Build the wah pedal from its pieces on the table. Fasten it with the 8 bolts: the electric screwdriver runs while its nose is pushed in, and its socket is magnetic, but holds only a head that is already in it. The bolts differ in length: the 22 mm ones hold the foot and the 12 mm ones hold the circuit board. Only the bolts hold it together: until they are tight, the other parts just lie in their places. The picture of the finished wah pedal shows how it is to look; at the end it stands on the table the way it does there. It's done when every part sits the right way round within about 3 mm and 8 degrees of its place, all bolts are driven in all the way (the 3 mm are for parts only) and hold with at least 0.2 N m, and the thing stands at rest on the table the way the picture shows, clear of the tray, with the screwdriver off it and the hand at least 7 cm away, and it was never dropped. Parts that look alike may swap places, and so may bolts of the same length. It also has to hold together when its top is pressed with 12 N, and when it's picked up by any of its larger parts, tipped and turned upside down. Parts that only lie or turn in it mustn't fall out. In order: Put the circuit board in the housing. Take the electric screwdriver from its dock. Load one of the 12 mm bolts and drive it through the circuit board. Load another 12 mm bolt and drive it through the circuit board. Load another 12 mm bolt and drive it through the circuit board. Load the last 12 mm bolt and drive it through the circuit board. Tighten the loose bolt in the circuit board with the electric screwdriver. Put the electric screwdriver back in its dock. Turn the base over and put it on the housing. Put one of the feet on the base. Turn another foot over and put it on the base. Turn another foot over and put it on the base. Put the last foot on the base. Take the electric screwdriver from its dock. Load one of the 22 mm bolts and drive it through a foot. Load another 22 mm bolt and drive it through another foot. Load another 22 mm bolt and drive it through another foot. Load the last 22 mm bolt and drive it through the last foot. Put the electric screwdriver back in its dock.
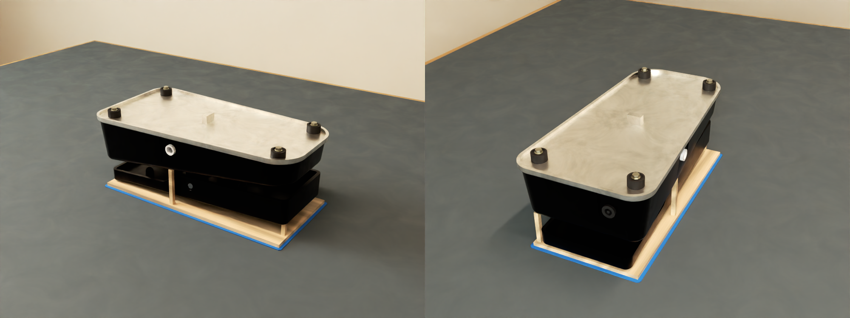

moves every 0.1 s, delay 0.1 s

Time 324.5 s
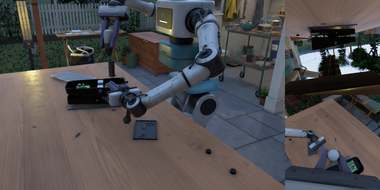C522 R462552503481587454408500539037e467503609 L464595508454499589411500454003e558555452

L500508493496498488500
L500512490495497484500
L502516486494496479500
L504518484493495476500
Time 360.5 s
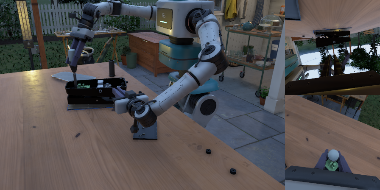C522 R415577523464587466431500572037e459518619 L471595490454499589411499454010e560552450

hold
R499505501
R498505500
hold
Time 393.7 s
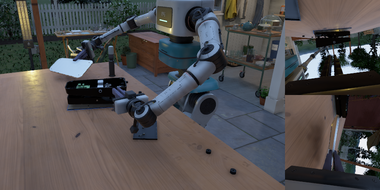C522 R388603640455536418478407470007e486545698 L471595490454499589411499454010e560551451

R509490494509504485500
R509489493509504485500
R509489492508505485500e496479500
R510489491508506484500
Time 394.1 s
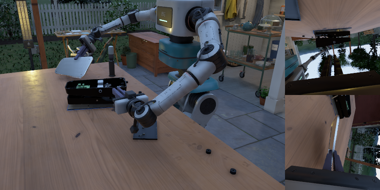C522 R392600638461558428456420459007e487535701 L471595490454499589411499454010e560551451

R510488490508507484500
R511489490509507484500
R512488490509508484500 L499499502
R513487489509509484500 L497497506499498501500
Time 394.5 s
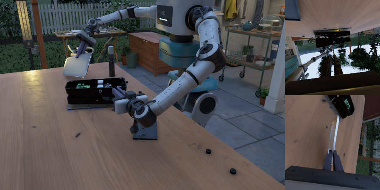C522 R396596634472576442434441454007e484527699 L471595490454499589411499454010e559551451

R514487488508510484500 L495493512497496501520
R515487487508510484500 L494489519496495501500
R517488487509511483500e483482479 L491486527495493501500
R518486485508511484500 L489483535494491500500
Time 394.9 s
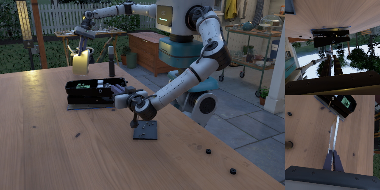C522 R403591629487591460414470460007e476519690 L468592497449503586414496449010e566547449

R519484484508512484500 L489479540494491499500e519483496
R519484482507512484500 L490476541493490499500
R519485482507512484500 L490479543493490498500
R520486481506512484500 L492480545493490496500
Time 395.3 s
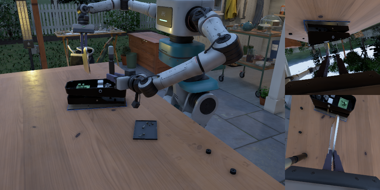C522 R411585622505596472403498475007e470511680 L464583515437512577422491437030e572541447

R520485480505512484500 L494479543494491496500
R518486481504511485500 L496482538494492496500
R517486481503510486500 L495483535495493495500
R517487480502510487500 L494483533495493494500e469480498
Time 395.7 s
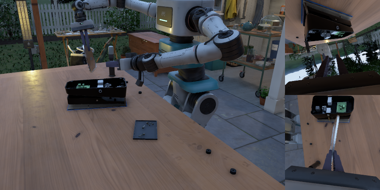C522 R418580614520595477402519492007e466509673 L461576531429521567430490430030e570539447

R518488479501511487500 L495485532495493494500
R518487477500512486500 L496488534493493492500e453478506
R519485474499512484500e493504483 L494485538492492489500
R519484472497512483500 L492485541491491487500
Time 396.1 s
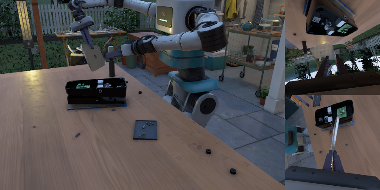C522 R426575605535590475408539509007e463507666 L459569545425534557437490423030e554531448

R520485472496512482500 L492490541490491485500e423454540
R519482471494512483500 L492489540489491485500
R519484472493511485500 L494495537489491484500
R515486475493510486500 L495500532490493484500
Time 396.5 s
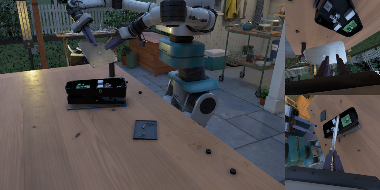C522 R434568592551577462424561522007e461510662 L456564563428556541445491417030e522512464

R512487479493508488500 L496501526491494485500
R509490485494506491500 L499502519493496488500
R504494493496503495500
R501497498 L501500502
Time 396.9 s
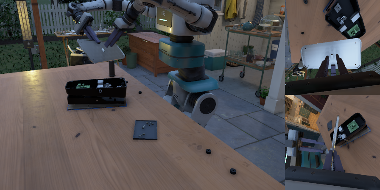C522 R440563583557563447440576524007e461514663 L454564575440576525451490413030e508498486

L500500499
R501498500500500499500
hold
R500499501
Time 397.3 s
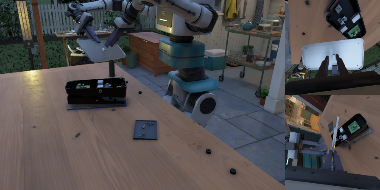C522 R440563582558562447440576524007e461514663 L454564575440576525451490413030e508498486

R500499500
hold
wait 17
L498501501499501500500
L495502501498502501500
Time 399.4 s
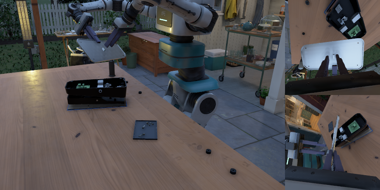C522 R440563582558562447440576524007e461514663 L454564575440576525451490413030e508498486

L491505502498503501500
L488508503497504501500
L489509503497503501500
L490508503498502501500
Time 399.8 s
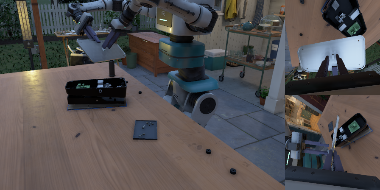C522 R440563582558562447440576524007e461514663 L450567576441576525447486416030e506500487

L493506502
L495505502
L497503501
hold
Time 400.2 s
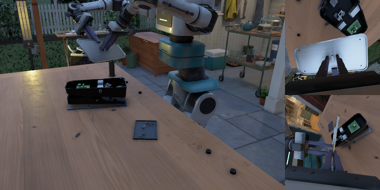C522 R440563582558562447440576524007e461514663 L447570577440576525446485417030e504501489

hold
L500499500500500500470
hold
hold
hold
